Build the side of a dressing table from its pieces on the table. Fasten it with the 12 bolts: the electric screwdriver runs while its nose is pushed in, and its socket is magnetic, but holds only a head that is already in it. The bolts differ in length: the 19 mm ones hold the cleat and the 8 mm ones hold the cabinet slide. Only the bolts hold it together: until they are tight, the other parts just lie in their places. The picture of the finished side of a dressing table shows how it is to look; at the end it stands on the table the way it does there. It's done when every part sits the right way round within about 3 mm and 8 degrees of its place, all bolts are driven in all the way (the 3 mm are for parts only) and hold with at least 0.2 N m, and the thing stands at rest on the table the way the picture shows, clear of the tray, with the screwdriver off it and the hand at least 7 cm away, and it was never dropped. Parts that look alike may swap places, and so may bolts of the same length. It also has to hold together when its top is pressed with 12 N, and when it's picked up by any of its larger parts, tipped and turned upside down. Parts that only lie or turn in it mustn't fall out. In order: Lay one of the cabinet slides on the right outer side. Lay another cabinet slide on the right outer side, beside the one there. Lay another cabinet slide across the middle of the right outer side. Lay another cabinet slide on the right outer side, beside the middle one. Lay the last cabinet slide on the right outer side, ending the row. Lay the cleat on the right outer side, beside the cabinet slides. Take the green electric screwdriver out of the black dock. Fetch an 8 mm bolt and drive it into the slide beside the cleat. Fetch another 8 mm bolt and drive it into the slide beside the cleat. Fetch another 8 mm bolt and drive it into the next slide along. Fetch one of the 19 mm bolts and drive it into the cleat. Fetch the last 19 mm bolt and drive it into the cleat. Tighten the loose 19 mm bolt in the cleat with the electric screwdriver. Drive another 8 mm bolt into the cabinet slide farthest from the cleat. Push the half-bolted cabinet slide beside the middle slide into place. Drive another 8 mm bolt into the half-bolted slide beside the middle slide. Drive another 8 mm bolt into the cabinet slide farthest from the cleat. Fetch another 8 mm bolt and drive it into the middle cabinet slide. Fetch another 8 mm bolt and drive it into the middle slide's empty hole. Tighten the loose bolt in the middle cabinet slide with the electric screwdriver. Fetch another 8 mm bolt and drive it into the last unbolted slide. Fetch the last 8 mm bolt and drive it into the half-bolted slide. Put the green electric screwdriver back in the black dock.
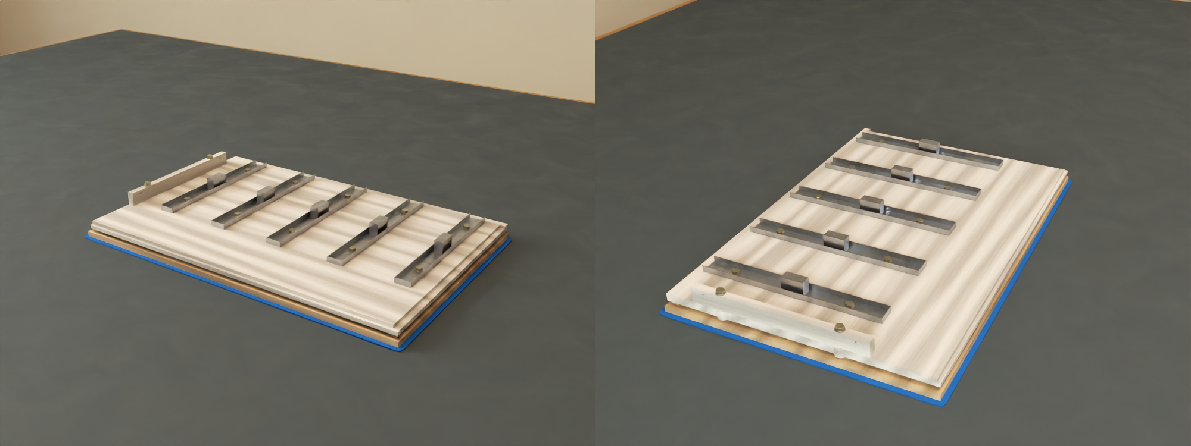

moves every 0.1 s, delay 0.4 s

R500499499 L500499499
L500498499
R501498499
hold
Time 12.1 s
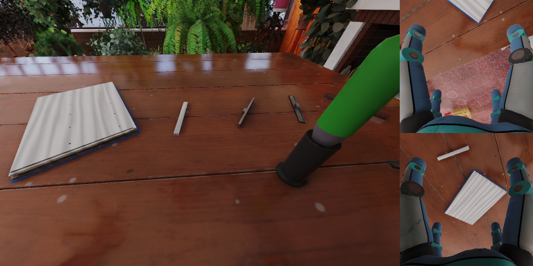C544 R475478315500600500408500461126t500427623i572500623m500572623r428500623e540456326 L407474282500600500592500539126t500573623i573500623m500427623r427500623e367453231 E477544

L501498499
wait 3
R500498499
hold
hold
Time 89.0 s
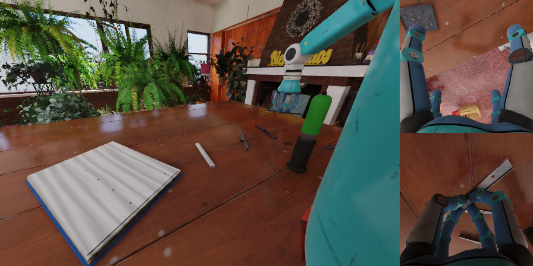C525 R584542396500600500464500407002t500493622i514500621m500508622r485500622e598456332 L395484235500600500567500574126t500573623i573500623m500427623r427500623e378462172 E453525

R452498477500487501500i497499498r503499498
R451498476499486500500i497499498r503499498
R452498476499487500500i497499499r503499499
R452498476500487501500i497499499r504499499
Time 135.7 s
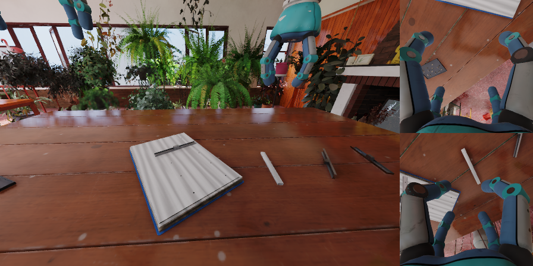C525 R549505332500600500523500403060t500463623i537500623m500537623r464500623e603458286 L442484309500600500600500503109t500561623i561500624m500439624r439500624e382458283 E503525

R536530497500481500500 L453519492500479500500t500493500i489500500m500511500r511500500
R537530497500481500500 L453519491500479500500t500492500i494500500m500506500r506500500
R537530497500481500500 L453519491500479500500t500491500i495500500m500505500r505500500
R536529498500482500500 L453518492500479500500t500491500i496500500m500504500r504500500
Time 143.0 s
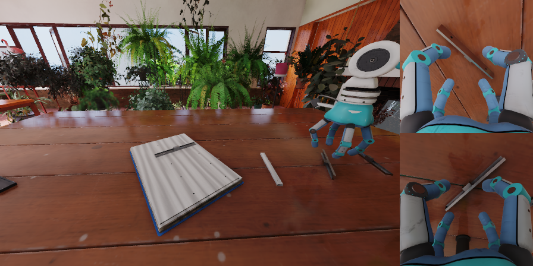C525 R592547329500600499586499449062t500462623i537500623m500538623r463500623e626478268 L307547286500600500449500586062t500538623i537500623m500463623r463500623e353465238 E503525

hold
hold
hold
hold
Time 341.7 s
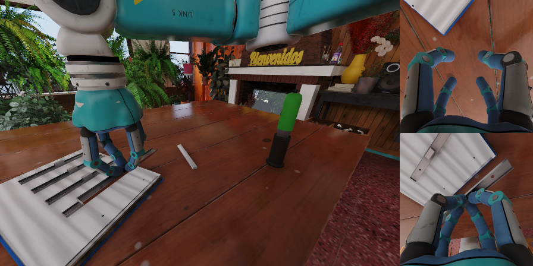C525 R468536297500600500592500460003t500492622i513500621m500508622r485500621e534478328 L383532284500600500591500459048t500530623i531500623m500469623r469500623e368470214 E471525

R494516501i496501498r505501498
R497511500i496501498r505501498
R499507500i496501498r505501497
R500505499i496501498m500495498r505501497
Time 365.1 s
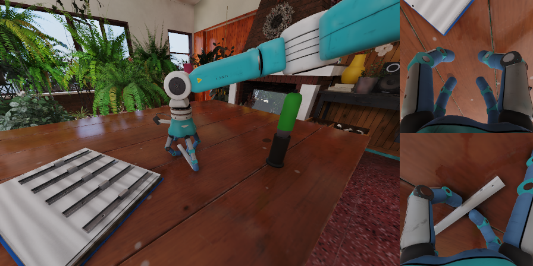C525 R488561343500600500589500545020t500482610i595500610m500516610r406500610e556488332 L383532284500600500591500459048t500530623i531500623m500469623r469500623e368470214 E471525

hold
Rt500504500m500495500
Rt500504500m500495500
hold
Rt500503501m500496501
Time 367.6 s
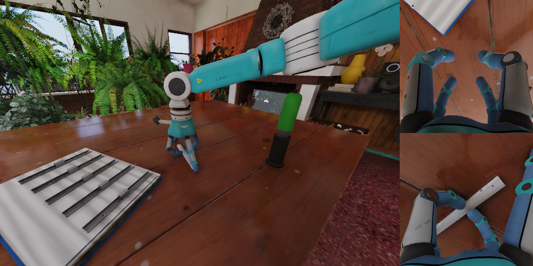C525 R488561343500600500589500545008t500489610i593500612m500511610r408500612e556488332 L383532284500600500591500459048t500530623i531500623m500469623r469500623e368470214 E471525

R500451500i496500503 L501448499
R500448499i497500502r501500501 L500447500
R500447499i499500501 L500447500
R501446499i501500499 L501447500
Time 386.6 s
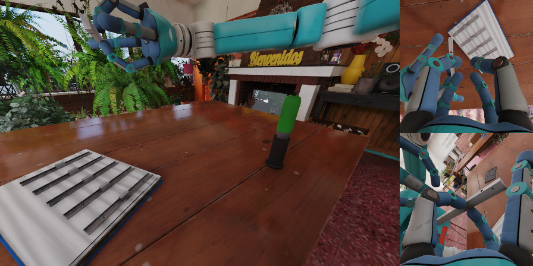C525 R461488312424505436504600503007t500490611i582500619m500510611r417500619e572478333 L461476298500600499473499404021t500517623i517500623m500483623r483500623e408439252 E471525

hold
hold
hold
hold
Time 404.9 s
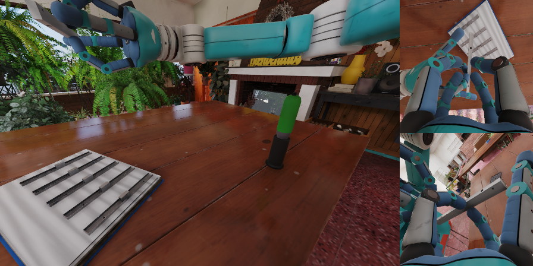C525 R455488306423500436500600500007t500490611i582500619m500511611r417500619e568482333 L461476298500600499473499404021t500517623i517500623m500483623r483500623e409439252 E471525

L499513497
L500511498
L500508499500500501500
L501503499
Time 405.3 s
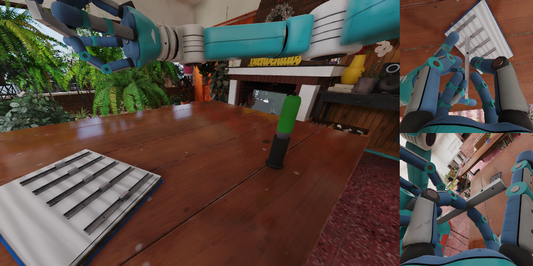C525 R455488306423500436500600501007t500490611i582500619m500511611r417500619e568482333 L460481297497600498471497404021t500517623i517500623m500483623r483500623e408441252 E471525

L501500499
hold
Lt500495500i495500500m500504500r505500500
hold
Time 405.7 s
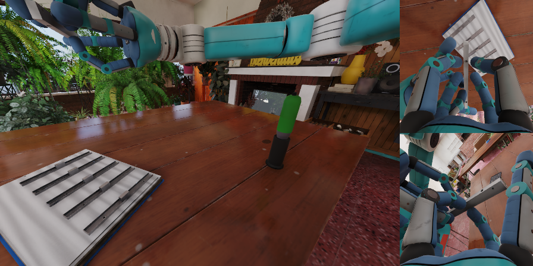C525 R455488306423500436500600500007t500490611i582500619m500511611r417500619e568482333 L459486297496600498470497405021t500517623i517500623m500483623r483500623e406444253 E471525

Lt500495500i495500500m500505500r505500500
Lt500495500i495500500m500505500r505500500
Lt500497500i494500500m500505500r505500500
Lt500499499i498500499m500502499r502500499
Lt500498499i497500498m500503498r503500498
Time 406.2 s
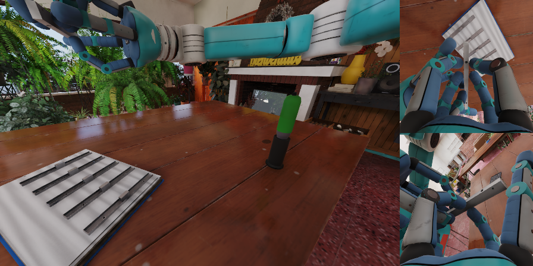C525 R455488306423500436500600501007t500490611i582500619m500511611r417500619e568482333 L459486297496600498470497405015t500514623i514500623m500485623r486500623e406444253 E471525

hold
Lt500498499
Lm500502499
hold
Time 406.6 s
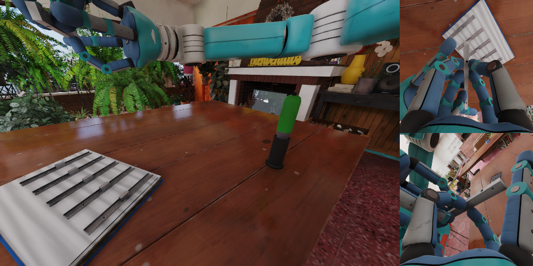C525 R455488306423500436500600501007t500490611i582500619m500511611r417500619e568482333 L460486297496600498470497405011t500512624i512500624m500488624r488500624e406444253 E471525

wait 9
Lr502500499
hold
hold
hold
hold
hold
Rm500492494
Rt500502498i501500499m500496497r499500500
Rt500499500i501500500m500501500
Rt500498500m500502500
Rt500497500i501500499m500503500
Rt500492500i505500497m500508500r496500497
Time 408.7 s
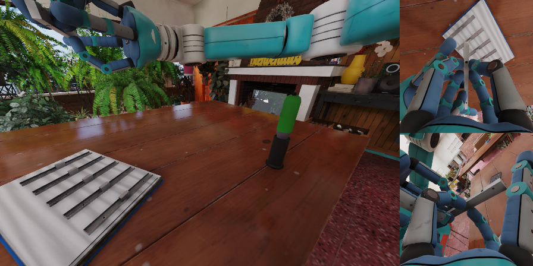C525 R455488306423500436500600500007t500490611i582500619m500511611r417500619e568482333 L460486297496600498470497405011t500512623i512500624m500488623r488500623e406444253 E471525

Rt500492500i509500494m500508500r492500494
Ri509500494r491500493
Ri509500493r491500493
hold
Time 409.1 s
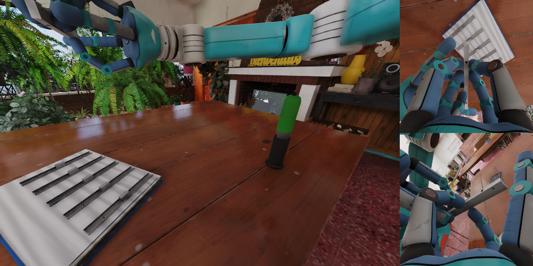C525 R455488306423500436500600500012t500487611i582500619m500513611r416500618e568482333 L459486297496600498470497405011t500512623i512500624m500488623r488500623e406444253 E471525

Ri503500497r496500497
Ri503500497
Rr499500499
R505498503
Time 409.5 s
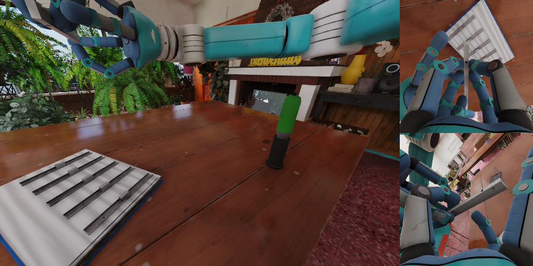C525 R455488306423500436500600500026t500480611i592500612m500520611r407500611e568482333 L459486297496600498470497405011t500512623i512500624m500488623r488500623e406444253 E471525

R513498510e510496500
R523498517r498500498
R530498523
R534496523501500495500
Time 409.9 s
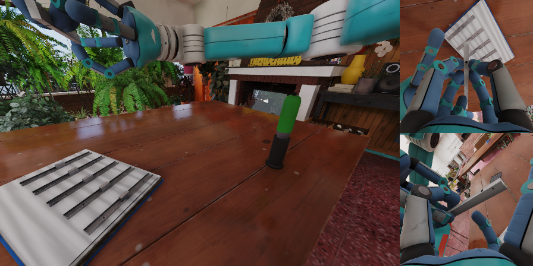C525 R455488307424500436500600501027t500480611i596500609m500520611r404500609e568482333 L459486297496600498470497405011t500512623i512500624m500488623r488500623e406444253 E471525

R535493518502500486500
R535489510503501478500r498500498 L497501500500494500500
R535486505505503471500e524442489 L493504501501484500500
R535485504506505468500 L488508503501472500500
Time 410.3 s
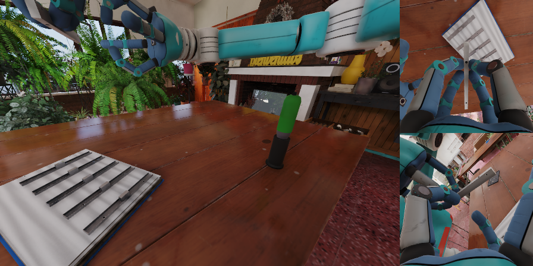C525 R466487315423501436501600501027t500480611i596500608m500520611r405500610e575480332 L460486297496600498470497405011t500512623i512500624m500488623r488500623e406444253 E471525

R535485504506506468500 L483512505502462501500
R537488504506508469500 L480515506502456501500
R539491503506509471500 L480515505502453500500
R542496503506510473500 L479514505502452500500e489500493
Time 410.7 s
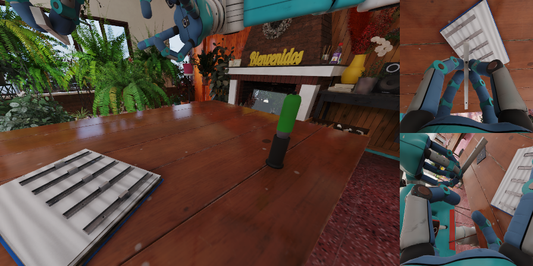C525 R482483320427532439536593505027t500480611i596500608m500520611r405500610e587461329 L457487298496600498486498401011t500512623i512500624m500488623r488500623e405444252 E471525

R547501504507510476500 L479515505502451501500
R549505505508510478500 L480515505502452501500
R551507505508510479500 L480515506502452500500
R550508505508511479500 L479515506502451500500
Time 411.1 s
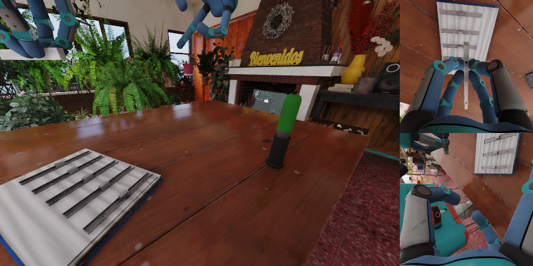C525 R499480322443567452574567505027t500480611i596500608m500520611r405500610e595443321 L449494300497600498552500415011t500512623i512500624m500488623r488500623e401446250 E471525

R550508505509511480500 L479515506501451501500
R550508505510512480500 L479515506501452501500
R550508505511512481500 L479515506502452500500e495502496
R546509504511512482500e518504483 L479515506502451500500
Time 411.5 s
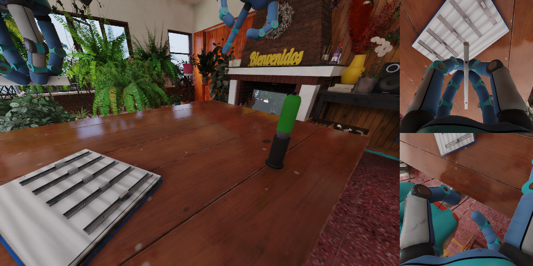C525 R521484325463588469592538497027t500480611i596500608m500520611r405500610e606438313 L439502303498600499596502472011t500512623i512500624m500488623r488500623e396447247 E471525

R543510503511512484500 L479514506501451501500
R532515501508508488500 L479514506501452501500
R518524501504504494500 L480515505501452500500
R507524501 L480515506502452500500
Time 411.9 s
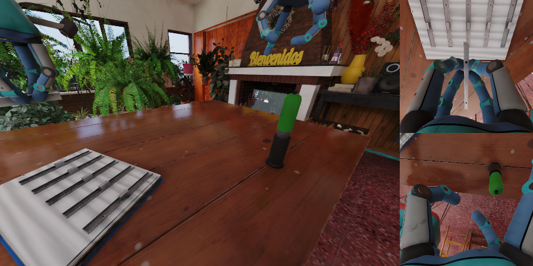C525 R543488328486598489598511483027t500480611i596500608m500520611r405500610e615440305 L430509306498600499589502545011t500512623i512500624m500488623r488500623e394449246 E471525

R502519499 L479516506501451501500
R500511499 L479515506501451500500
R500503499 L480515506501452500500
R500499499 L479515506501451500500
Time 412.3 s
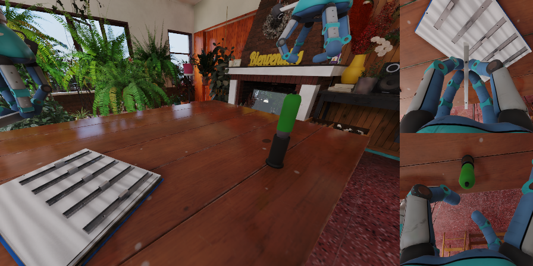C525 R555497329500600499596500473027t500480611i596500608m500520611r405500610e621443300 L421517309499600499536502593011t500512623i512500624m500488623r488500623e392451245 E471525

L479515506501451500500
L479515506501451500500
L479515506500451500500i497501498r502501499
L479515506500452500500i497501498r502501499
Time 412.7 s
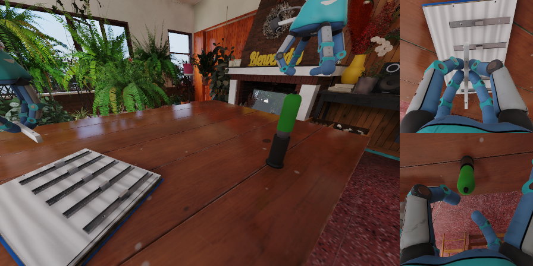C525 R555502329500600499596500473027t500480611i596500608m500520611r405500610e622444300 L411524312499600499463501593011t500512623i512500624m500488623r488500623e391455245 E471525

L480514506501452501500i497501498r502501499
L481514505501453501500i497501499r502501499e505508506
Re499499500 L482514505500455500500i497501499r502501499
L485517504500465500500i497501499r502501499
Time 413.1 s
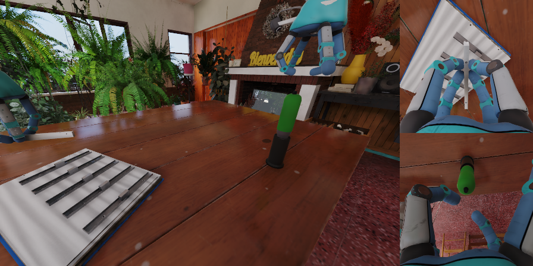C525 R555502329500600499596500473027t500480611i596500608m500520611r405500610e622444300 L402532316500600499410500543011t500511623i512500623m500488623r488500623e391459246 E471525

L490520503501480500500i497501499r502501499
L495525500500491500500i497501499r502501499
L498518501r502501499
L500511500r502501499
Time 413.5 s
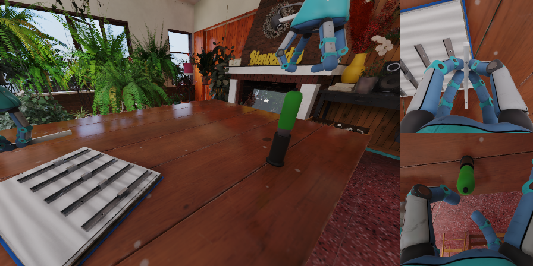C525 R558496329500600499596500473027t500480611i596500608m500520611r405500610e624440299 L395533319500600500403500476011t500511623i512500623m500488623r488500623e394458249 E471525

L501503499i497501498r502501499
Li497501498r502501499
Li497501499r502501499
Li497501499r502501499
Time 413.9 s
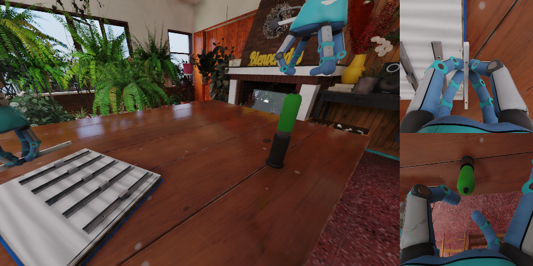C525 R555502329500600499596500473027t500480611i596500608m500520611r405500610e622443300 L391549319500600500407500463011t500511623i512500623m500488623r488500623e394469250 E471525

Li497501499r502501499
Li497501499r502501499
Li497501499r502501499
Li497501499r502501499
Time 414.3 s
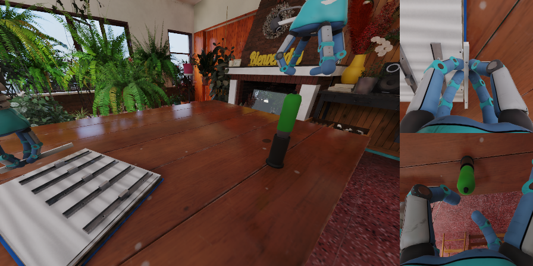C525 R555502329500600499596500473027t500480611i596500608m500520611r405500610e622444300 L391549319500600500407500463011t500511623i512500623m500488623r488500623e395470251 E471525

Li497501498r502501499
Li497501498r502501499
Li497501499r502501499
Li497501499r502501499
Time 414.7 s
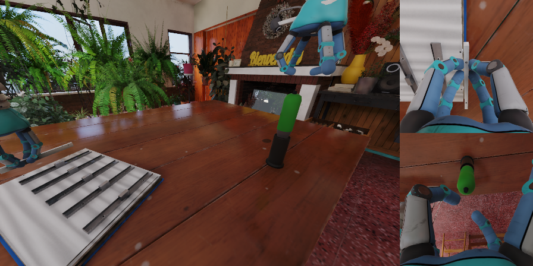C525 R555502329500600499596500473027t500480611i596500608m500520611r405500610e622444300 L391549319500600500407500463011t500511623i512500624m500488623r488500623e395470251 E471525

Li497501499r502501499
Li497501499r502501499
Li497501499r502501499
Li497501499r502501499
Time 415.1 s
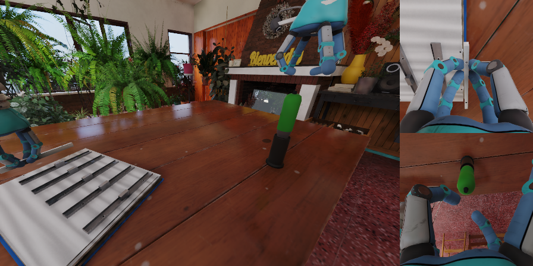C525 R555502329500600499596500473027t500480611i596500608m500520611r405500610e622444300 L391549319500600500407500463011t500511623i512500623m500488623r488500623e395470251 E471525

Li497501498r502501499
Li497501498r502501499
Li497501499r502501499
Li497501499r502501499
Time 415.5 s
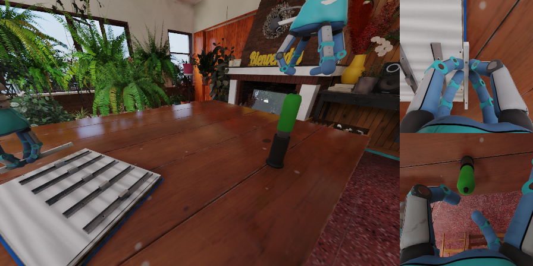C525 R555502329500600499596500473027t500480611i596500608m500520611r405500610e622444300 L391549319500600500407500463011t500511623i512500624m500488623r488500623e395470251 E471525

Li497501499r502501499
Li497501499r502501499
Li497501499r502501499
Li497501498r502501499
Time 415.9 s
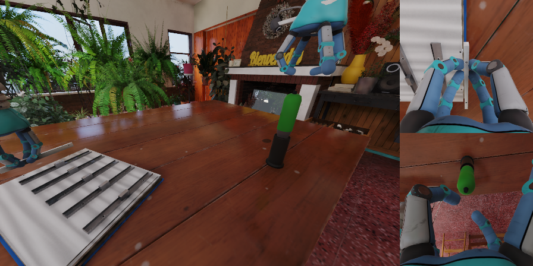C525 R555502329500600499596500473027t500480611i596500608m500520611r405500610e622444300 L391549319500600500407500463011t500511623i512500623m500488623r488500623e395470251 E471525

Li497501498r502501499
Li497501499r502501499
Li497501499r502501499
L501499499i497501499r502501499
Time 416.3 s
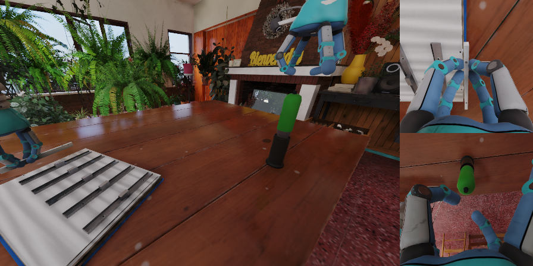C525 R555502329500600499596500473027t500480611i596500608m500520611r405500610e622444300 L391549319500600500407500463011t500511623i512500624m500488623r488500623e395470251 E471525

L504503498501500500500i497501499r502501499
L507507497i497501499r502501499
L506508497501500499500i497501499
L504506499i497501498
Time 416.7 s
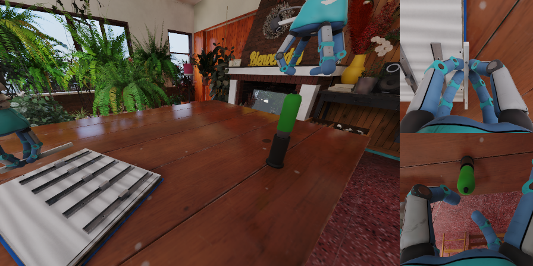C525 R555502329500600499596500473027t500480611i596500608m500520611r405500610e622444300 L391549319500600500407500463011t500511623i512500623m500488623r488500623e395470251 E471525

L501504499i497501498
L500504500i497501499
L500502500i497501499
Li497501499
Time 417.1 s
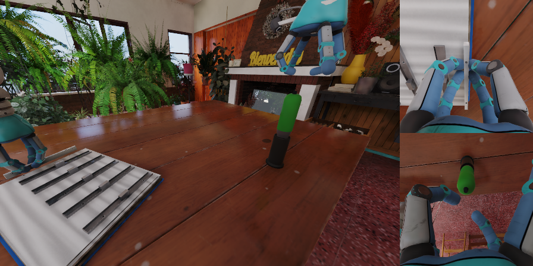C525 R555502329500600499596500473027t500480611i596500608m500520611r405500610e622444300 L393553318501600501407501463011t500511623i512500624m500488623r488500623e394471250 E471525

Li497501499
Li497501499
Li497501499
Li497501499
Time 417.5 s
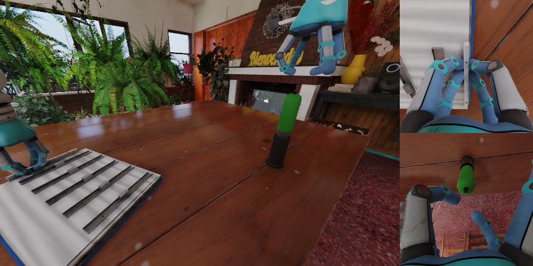C525 R555502329500600499596500473027t500480611i596500608m500520611r405500610e622444300 L393555318501600501407501464010t500511623i512500623m500488623r488500623e394473250 E471525

Li497501499
Li497501499
Lt500498499i497501499
Li497501499
Li497501498
Lt500499499i499501499m500501499r501500499
Lt500499500i499500500m500501500r501500500
Lt500501500i501500500m500499500r499500500
Lt500503500i503500500m500497500r497500500
Lt500504500i504500500m500496500r496500500
Lt500506500i507500500m500494500r494500500
Li507500500m500496500
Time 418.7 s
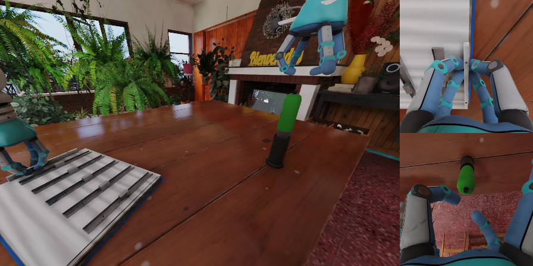C525 R555502329500600499596500473027t500480611i596500608m500520611r405500610e622444300 L393555318501600501407501464011t500512623i512500624m500487623r488500623e394473250 E471525

Li506500500
Li502500500
hold
Li499500500
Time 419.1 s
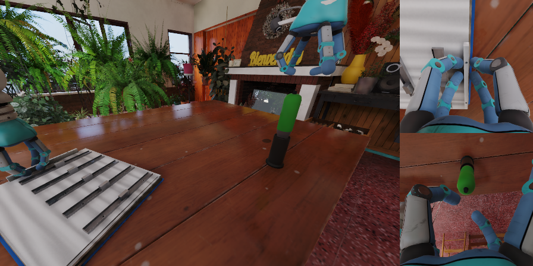C525 R555502329500600499596500473027t500480611i596500608m500520611r405500610e622444300 L393555318501600501407501464021t500517623i516500623m500483623r484500623e394473250 E471525

hold
L500495499
L500489499
L501485500
L501485500
L501488499
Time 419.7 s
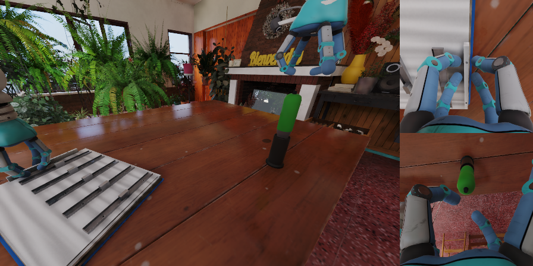C525 R555502329500600499596500473027t500480611i596500608m500520611r405500610e622444300 L393555318501600501407501464024t500519623i519500623m500482623r481500623e394473250 E471525

L500493499
hold
hold
hold
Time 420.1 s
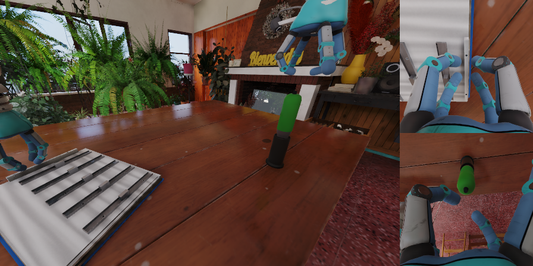C525 R555502329500600499596500473027t500480611i596500608m500520611r405500610e622444300 L394550318501600501407501464024t500519623i519500623m500482623r481500623e394470250 E471525

hold
hold
hold
hold
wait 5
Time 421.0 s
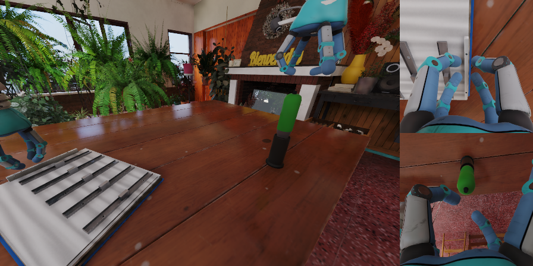C525 R555502329500600499596500473027t500480611i596500608m500520611r405500610e622444300 L393549318501600501407501464024t500519623i519500623m500482623r481500623e393469250 E471525

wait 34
Rt500496504i498500502m500504504r500500499
Rt500484511i491500507m500518512r507500505
Rt500467514i483500512m500538514r515500510
Rt500457508i480500512m500544508r518500510
Rt500465501i484500509m500533501r513500506
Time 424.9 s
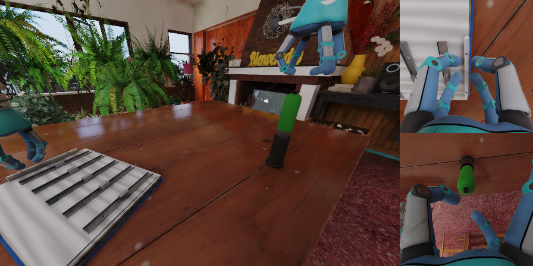C525 R555502329500600499596500473027t500480611i596500608m500520611r405500610e622444300 L393549318501600501407501464024t500519623i519500623m500482623r481500623e393469250 E471525

Rt500479498m500520497r506500502
Ri496500502r500500499
Rt500497499r498500498
Rr496500497
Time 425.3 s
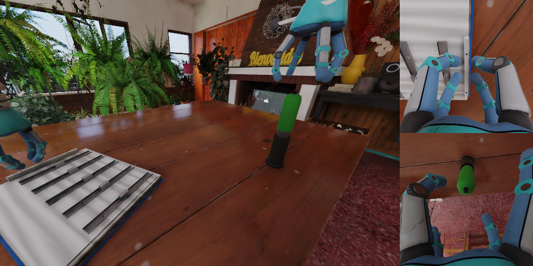C525 R555502329500600499596500473092t500448626i582500619m500553626r421500621e622444300 L393549318501600501407501464024t500519623i519500623m500482623r481500623e393469250 E471525

Rr496500497
Rr496500497
Rr496500497
Rr496500497
Rt500506500i494500500m500494500r502500497
